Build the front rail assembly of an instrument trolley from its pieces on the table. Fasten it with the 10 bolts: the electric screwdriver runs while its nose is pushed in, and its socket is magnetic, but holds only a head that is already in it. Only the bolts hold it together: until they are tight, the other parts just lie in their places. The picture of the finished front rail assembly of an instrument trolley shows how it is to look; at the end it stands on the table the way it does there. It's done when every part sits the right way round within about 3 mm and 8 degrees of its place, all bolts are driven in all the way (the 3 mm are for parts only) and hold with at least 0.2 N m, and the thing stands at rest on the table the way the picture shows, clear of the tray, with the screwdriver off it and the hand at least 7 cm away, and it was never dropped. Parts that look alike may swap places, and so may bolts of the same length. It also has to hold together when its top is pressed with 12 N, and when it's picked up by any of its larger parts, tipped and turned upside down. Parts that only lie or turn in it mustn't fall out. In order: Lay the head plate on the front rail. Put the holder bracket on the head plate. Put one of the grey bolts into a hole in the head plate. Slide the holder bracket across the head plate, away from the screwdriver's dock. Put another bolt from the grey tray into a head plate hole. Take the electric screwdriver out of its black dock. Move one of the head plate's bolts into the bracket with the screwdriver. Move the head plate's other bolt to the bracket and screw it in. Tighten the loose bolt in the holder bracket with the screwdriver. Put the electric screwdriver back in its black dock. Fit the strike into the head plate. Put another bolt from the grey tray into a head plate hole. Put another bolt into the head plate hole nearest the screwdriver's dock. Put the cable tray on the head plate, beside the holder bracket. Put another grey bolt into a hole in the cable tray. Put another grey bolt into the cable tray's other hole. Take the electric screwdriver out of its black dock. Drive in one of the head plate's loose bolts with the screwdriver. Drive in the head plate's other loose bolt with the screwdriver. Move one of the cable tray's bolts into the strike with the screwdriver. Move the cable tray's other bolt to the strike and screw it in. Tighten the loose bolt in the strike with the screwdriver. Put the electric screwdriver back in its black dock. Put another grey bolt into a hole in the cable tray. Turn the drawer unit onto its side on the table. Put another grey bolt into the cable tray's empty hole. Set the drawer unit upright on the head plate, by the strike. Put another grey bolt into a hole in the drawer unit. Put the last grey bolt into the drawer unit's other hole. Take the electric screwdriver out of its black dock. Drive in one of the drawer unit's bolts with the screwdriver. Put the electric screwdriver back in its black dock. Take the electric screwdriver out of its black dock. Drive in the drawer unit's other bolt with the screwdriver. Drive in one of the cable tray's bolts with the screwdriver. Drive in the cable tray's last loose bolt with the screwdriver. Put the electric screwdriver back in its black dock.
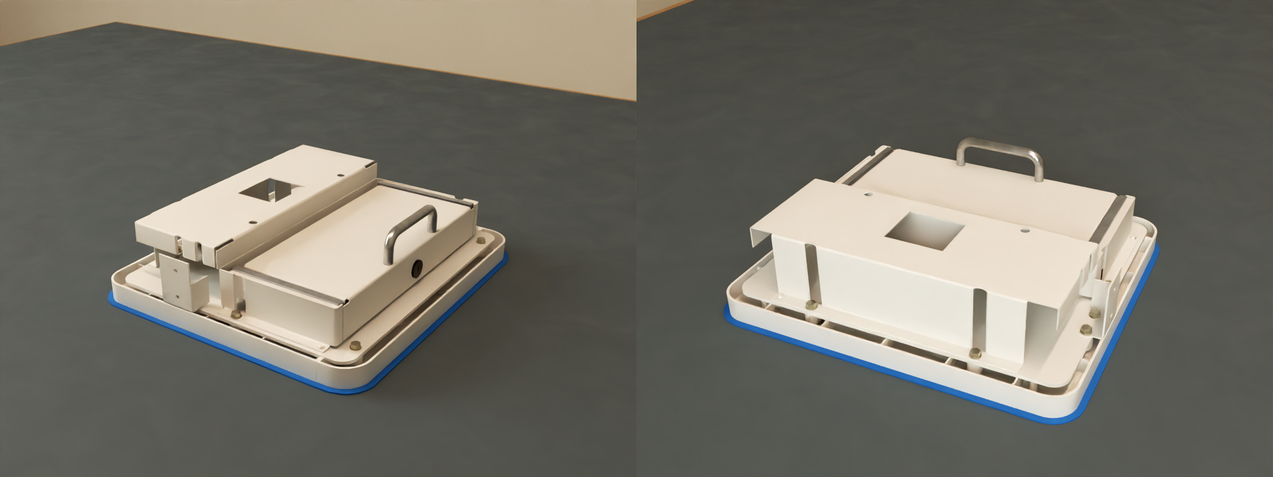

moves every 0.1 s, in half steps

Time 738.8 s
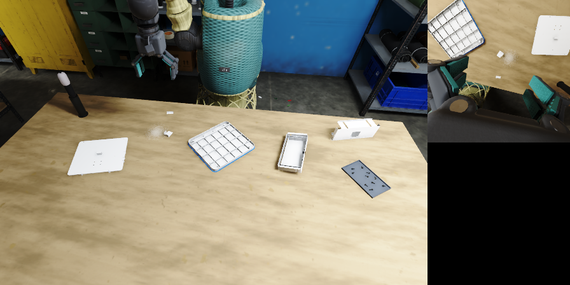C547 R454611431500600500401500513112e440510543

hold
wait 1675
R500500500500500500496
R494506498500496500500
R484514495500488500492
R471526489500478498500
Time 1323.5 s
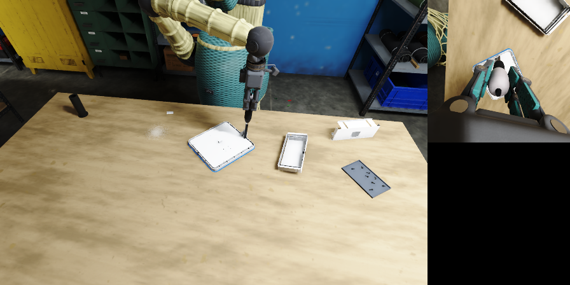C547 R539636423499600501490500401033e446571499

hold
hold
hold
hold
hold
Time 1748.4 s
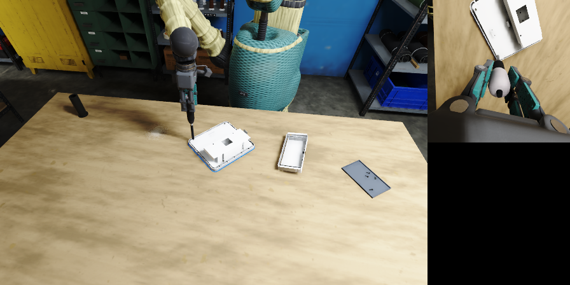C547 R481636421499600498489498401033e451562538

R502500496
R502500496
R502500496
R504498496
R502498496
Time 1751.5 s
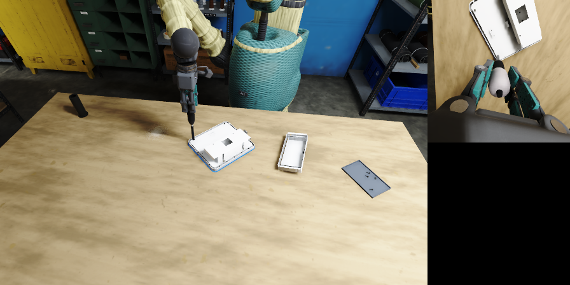C547 R482636420498600498488498401033e451562537

R502506500
R502508498
R502510498
hold
hold
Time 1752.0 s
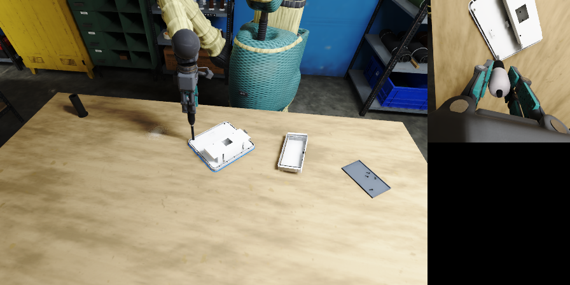C547 R482637420498600498488498401033e452562536

R500506500
hold
R500508500
hold
hold
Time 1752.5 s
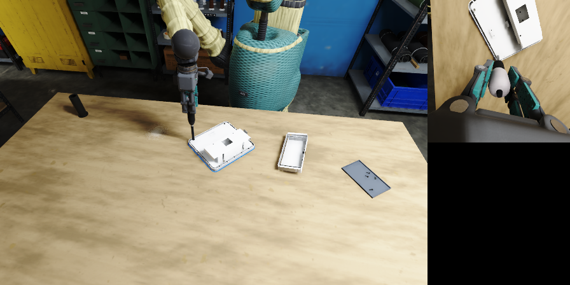C547 R482637420498600498488497401033e452562537

hold
hold
hold
hold
hold
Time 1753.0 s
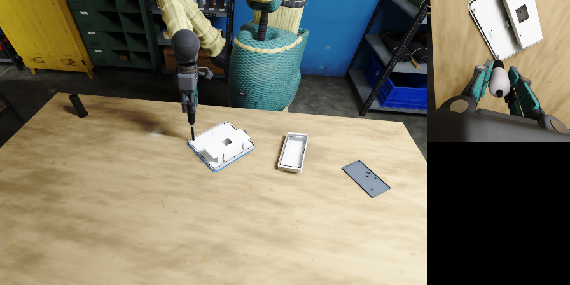C547 R482637420498600498488498401033e451562537

R500508500
hold
R500508498
hold
hold
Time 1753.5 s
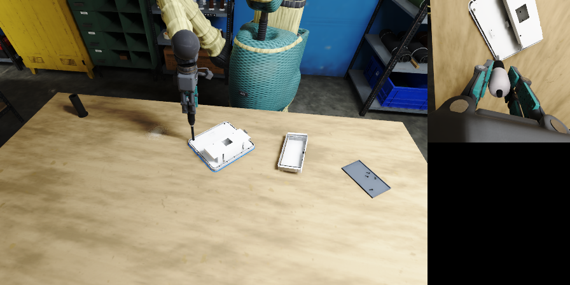C547 R482637420498600498488498401033e451562537

R500508498
hold
R500508498
R500508498
hold
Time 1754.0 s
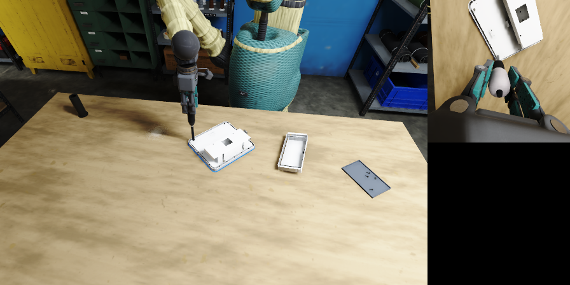C547 R482637420498600498488498401033e451562536

hold
hold
hold
hold
hold
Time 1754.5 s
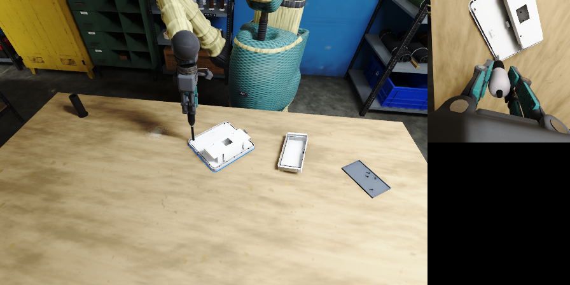C547 R482638420499600498489498401032e451562536

hold
hold
hold
hold
hold
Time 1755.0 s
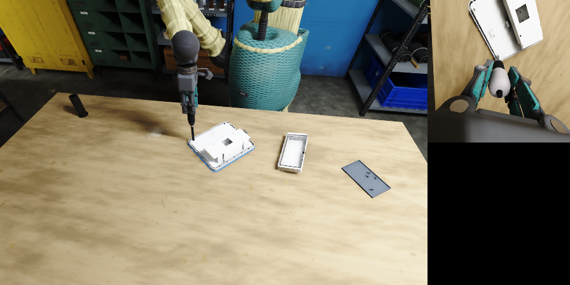C547 R482638420499600498488498401032e451562536

hold
hold
hold
hold
hold
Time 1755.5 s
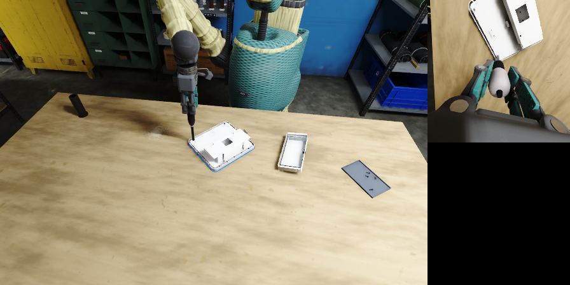C547 R482638420499600498488498401032e451562536

hold
R500492498
R500472498
R500468500
hold
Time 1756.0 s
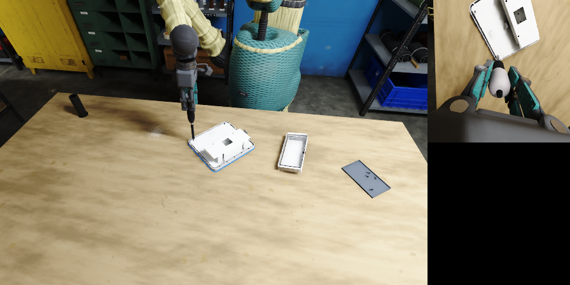C547 R482633420499600497488497401032e452561537

hold
hold
hold
hold
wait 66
R500494500
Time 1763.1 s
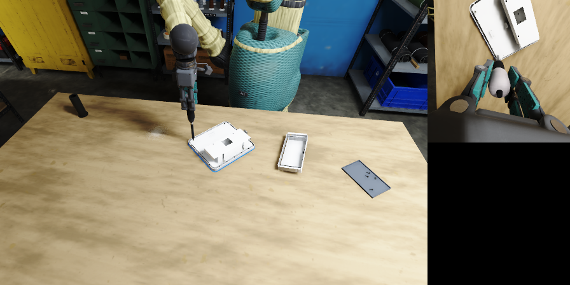C547 R482633420499600497488497401032e452561537

R500482500
R506468504
R523458517
R545458532
R566474547
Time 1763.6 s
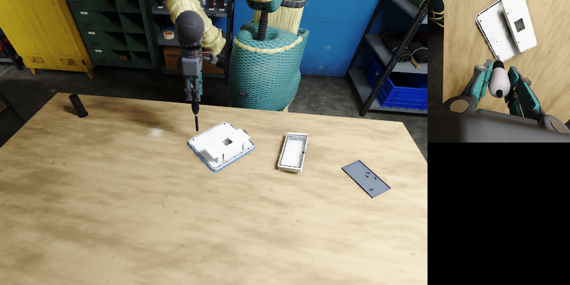C547 R488625425499600497488497401032e455558541

R582488554502500500500e525476531
R585494558502502500500
R585496558
R583498558
R576504554e501494518
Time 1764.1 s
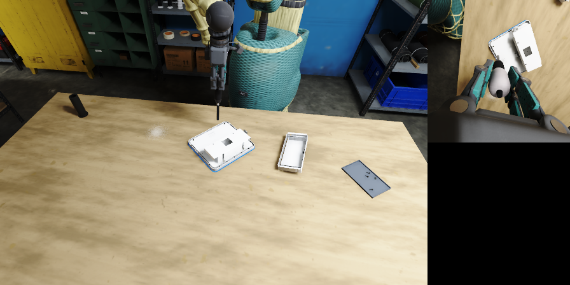C547 R511624441498600498487497401032e463551551

R560518545e480510503
R541530532
R523532517
R512526507
R502514500
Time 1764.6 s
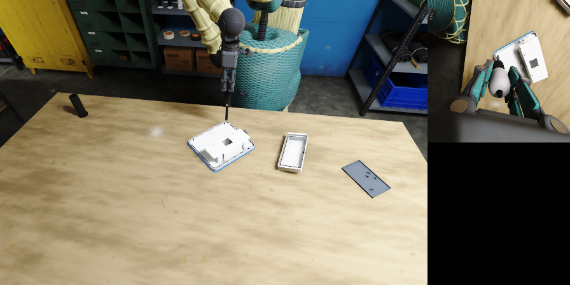C547 R519631447499600498487498401032e461552551

hold
hold
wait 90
R502500500
R506510500
R508520500
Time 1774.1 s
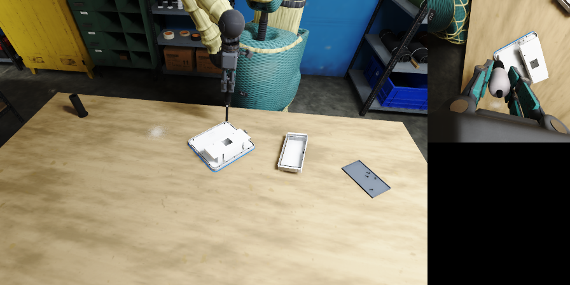C547 R519632447499600498487498401032e461552551

R506522498
R502518498
R500512500
R500506502
Re496502498
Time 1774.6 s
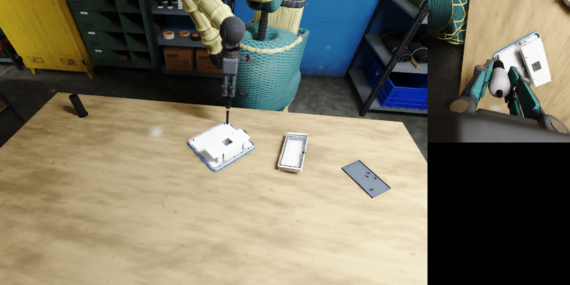C547 R520637447499600498487498401032e461552549

hold
hold
R502500500
hold
hold
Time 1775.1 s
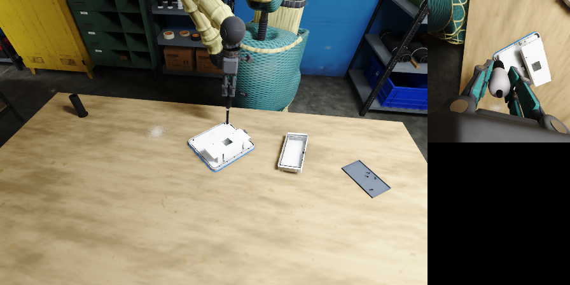C547 R520637447499600498487498401032e461552549

hold
hold
R500496500
R500490500
R500486500500502500500
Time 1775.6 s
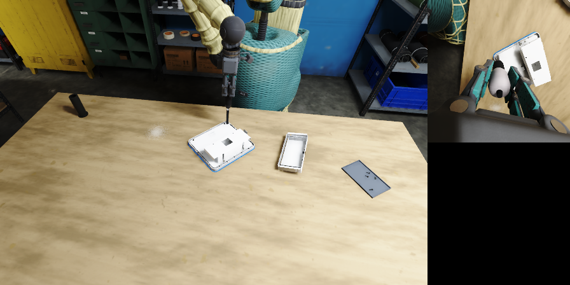C547 R520636447499600498487498401032e461552549

R500484498
R498490498
R494496498
R490498498
R490498498
